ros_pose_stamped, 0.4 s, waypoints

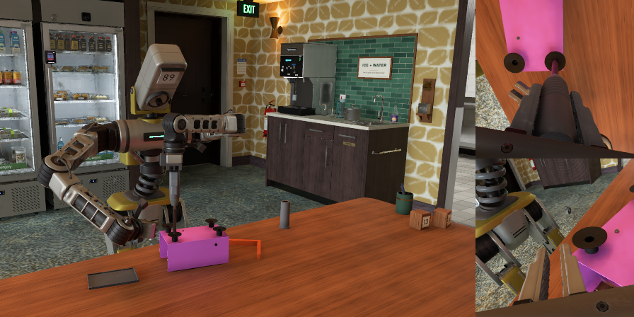R 345 -123 900, -68 70 -22, 73 68 -9, 14. L 437 -79 1037, -1 -2 -100, 91 -42 0, 32. Base. Camera 1692 -629 1411, -83 52 -20, 53 85 2
right_pose: {position: {x: 0.3449, y: -0.1234, z: 0.8996}, orientation: {x: -0.340, y: -0.704, z: -0.216, w: 0.585}}
right_gripper: {position: 0.0141}
left_pose: {position: {x: 0.4374, y: -0.0792, z: 1.0371}, orientation: {x: 0.843, y: 0.538, z: -0.008, w: 0.005}}
left_gripper: {position: 0.0318}
base: {forward: 0.0000, left: 0.0000, turn_left: 0.000}

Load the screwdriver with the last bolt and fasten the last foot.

right_pose: {position: {x: 0.3448, y: -0.1234, z: 0.8996}, orientation: {x: -0.339, y: -0.704, z: -0.217, w: 0.586}}
left_pose: {position: {x: 0.4381, y: -0.0807, z: 1.0336}, orientation: {x: 0.843, y: 0.537, z: -0.008, w: 0.005}}
left_gripper: {position: 0.0221}
